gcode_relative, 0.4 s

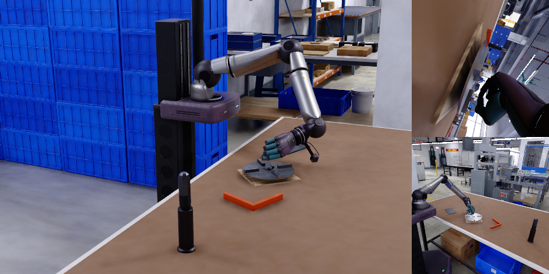R 400 -264 55, -90 -25 -36, 25 -97 5, 0, tips 17 40 106, 19 53 108, 6 43 71, -10 40 63, -21 39 57. Base. Camera 1054 -1987 682, -43 86 -29, 89 45 -1

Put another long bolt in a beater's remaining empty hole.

G91 G1 X0.7 Y-0.7 Z-5.9
